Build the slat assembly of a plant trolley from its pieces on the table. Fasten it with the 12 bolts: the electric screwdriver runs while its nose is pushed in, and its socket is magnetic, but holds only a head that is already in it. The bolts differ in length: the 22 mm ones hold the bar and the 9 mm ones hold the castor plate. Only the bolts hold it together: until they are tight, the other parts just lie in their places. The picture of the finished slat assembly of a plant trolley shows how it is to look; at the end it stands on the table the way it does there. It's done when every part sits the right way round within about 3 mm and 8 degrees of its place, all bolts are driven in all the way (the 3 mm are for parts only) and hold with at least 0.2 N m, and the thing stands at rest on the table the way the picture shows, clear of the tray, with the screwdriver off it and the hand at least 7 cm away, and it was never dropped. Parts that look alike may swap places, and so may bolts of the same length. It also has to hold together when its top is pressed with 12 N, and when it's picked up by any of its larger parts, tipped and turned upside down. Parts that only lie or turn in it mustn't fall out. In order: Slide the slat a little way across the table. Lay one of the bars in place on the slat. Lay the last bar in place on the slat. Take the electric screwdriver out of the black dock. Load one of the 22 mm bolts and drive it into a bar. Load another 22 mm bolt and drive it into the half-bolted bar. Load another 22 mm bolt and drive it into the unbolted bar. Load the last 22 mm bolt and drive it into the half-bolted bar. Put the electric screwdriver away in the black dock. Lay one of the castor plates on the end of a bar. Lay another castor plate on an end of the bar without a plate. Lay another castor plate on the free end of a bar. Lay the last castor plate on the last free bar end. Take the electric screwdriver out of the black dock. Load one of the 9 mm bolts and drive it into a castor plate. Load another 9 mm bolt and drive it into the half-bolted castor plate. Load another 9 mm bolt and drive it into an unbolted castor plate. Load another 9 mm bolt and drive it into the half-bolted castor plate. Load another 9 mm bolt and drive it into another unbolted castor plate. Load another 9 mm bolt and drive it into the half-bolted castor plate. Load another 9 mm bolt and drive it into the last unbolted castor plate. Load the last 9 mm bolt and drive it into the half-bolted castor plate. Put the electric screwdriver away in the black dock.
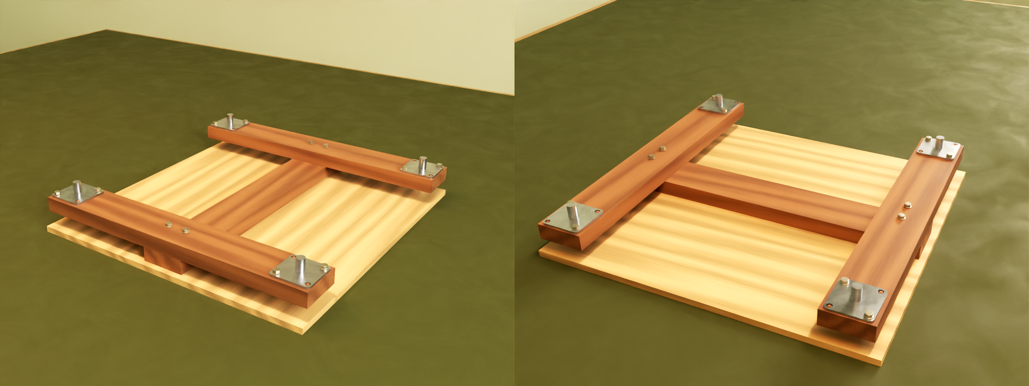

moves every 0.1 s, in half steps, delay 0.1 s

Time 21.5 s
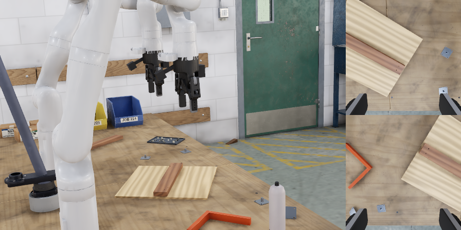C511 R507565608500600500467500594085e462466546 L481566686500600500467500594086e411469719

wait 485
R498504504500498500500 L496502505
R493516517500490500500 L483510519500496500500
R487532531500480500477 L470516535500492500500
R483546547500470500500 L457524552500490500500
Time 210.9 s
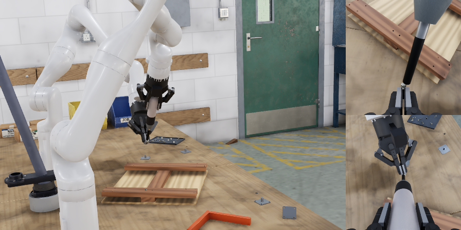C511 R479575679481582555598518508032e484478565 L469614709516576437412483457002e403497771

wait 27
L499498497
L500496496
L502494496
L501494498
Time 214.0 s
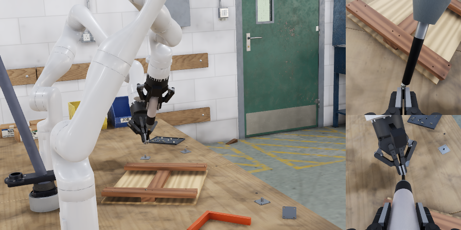C511 R479575679481582555598518508032e484478565 L469614708516576437412483457002e403496771

L499496497
L499498497501500498500
L497498497501502498500
R499498502503498499500 L496498498502504494500
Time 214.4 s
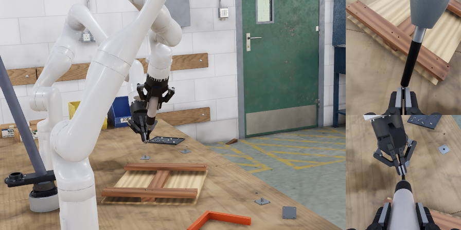C511 R479575679481582555598518508032e484478565 L469613708516576437411483457002e402496770

R499498502503494497500 L498498499502508490500
R502500501504486491500 L501498498503510486500
R502500501508472482500 L503498499503510486500
R500500500510466476500 L503498499503510486500
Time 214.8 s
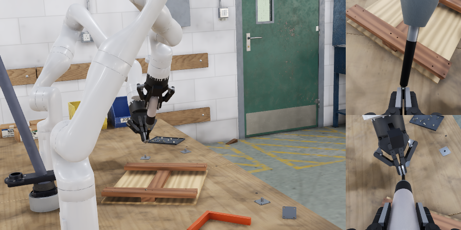C511 R479574679480582554598514514032e485479564 L469613708518577438408490461002e400496771

R499502502509468478500 L504498500503510488500
R499500502508472482500 L503498499502508490500
R501500503507476483500
R500500500506478485500 L500500500501500498500
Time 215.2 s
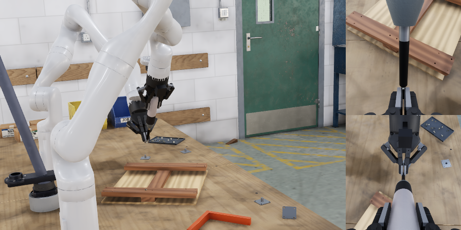C511 R479574680481582554593497537032e488480564 L469612708520577439405499467002e398497772

R500500500506478485500
R500500500506486492500
R500500500501504503500
R499498502498514510500
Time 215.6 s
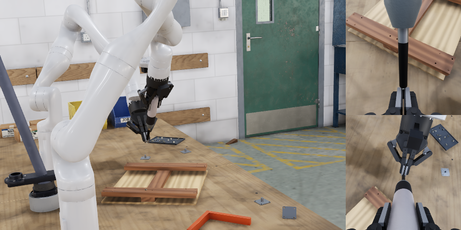C511 R479574679481581555586487549032e490481563 L469612708521577439405500467002e398497772

hold
hold
hold
hold
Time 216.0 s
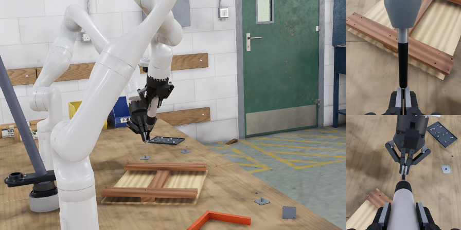C511 R479574680481582554589491545032e489481563 L469612708521577439405500467002e398497772

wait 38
L501500498500500500514
L501500498500500500506
hold
hold
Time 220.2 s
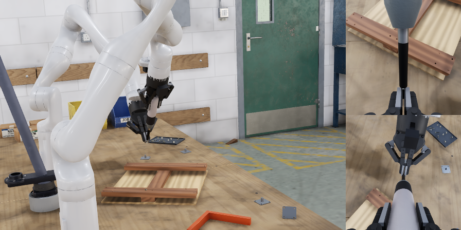C511 R479574680481582554589491545032e489481563 L469612707521577439405500467011e398497772

hold
hold
R501496498
R502494496
R502488494 L498500504
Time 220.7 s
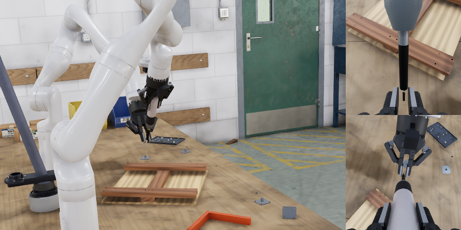C511 R479574679480581555589491545032e489481563 L469612707521577439405500467012e398497772

R504482491500500500500 L496498509
R503480482498500499500 L496494516
R503486467493500497500 L493490521
R500492448489498495500 L495492528503502499500
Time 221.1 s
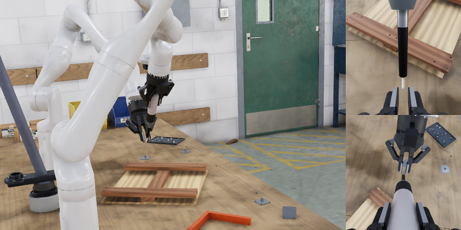C511 R480571676481582553589492545032e487478560 L469611710521577439405500467012e396496772

R497494429484496491500 L502498538509510495500
R496494416480496490500 L508504549517518490503
R494492409478496491500 L512508565526524485500
R498490406476496490500 L514512577529530482500
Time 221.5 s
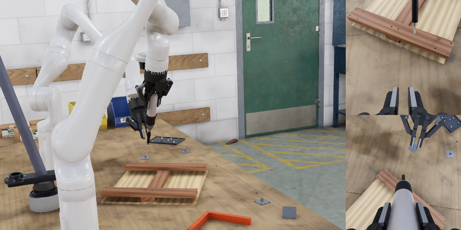C511 R479570663485589544588492547032e480474554 L469611717520580443404506474012e394495772

R496490405476496490500 L515512584533534483495
R496490405476496490500 L516512587534536486500
R497490403475496492500 L518510587534536486500
R496490405475494492500 L516510587533536488505
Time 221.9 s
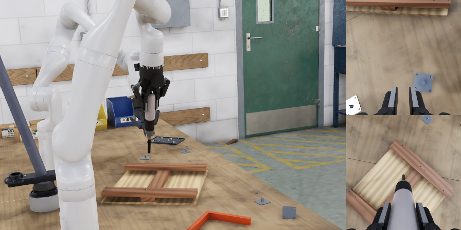C511 R478568643491596528586494551032e468468548 L472614735519589458402522501015e395494771

R498492406475494492500 L517512585534538490515
R499496409475496492500 L517512585534538490500
R498500410477496493500e464490483 L518512583534538492500e520498493
R496508427481496494500 L520510584533540494483
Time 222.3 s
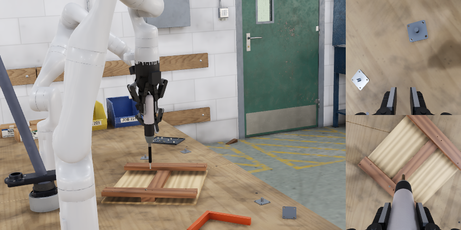C511 R477567621497600508584498555032e455464542 L475617756518596477411526538025e398495771

R496522457489498495500 L519510586534540497500
R499530482494500498500 L516512587533540498500
R500528494 L516512582532540500500
R501522498 L515518580532536502500
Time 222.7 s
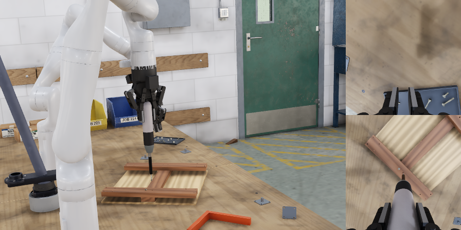C511 R477572613500600501583500556032e455464542 L479619774516599495428515568010e402497772

R500514500 L514536566526532504500
R499506502 L510550549520524504500
L505552526
L503536508504502500500
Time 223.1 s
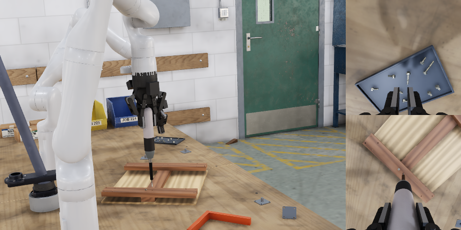C511 R477575613499600501583500556032e456464542 L481627788514599508444501583010e408502774

L501520498
hold
hold
hold
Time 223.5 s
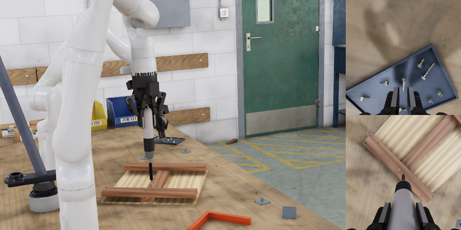C511 R477575613499600501583500556032e456464542 L482631788515599509444501583010e409503774

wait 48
R500500500
R500504500 L498504499500502500500
R500510500 L498508499
R500510500 L498512499500502500500
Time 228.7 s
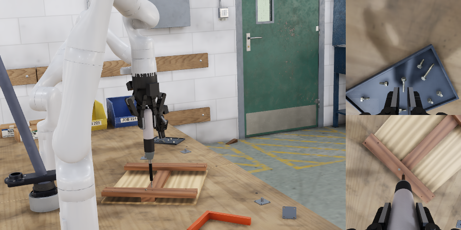C511 R477576613499600501583500556032e457464543 L481631788515599509445501583010e409503774

R500506500 L500512500
R500502500 L501512498
R501502498 L500508500
R501502498
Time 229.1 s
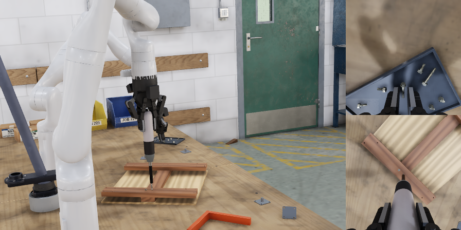C511 R477578613499600501583500556032e458465543 L481634788515599509445501584010e410504775

R500502500 L500502500500500500490
R500502500
hold
hold
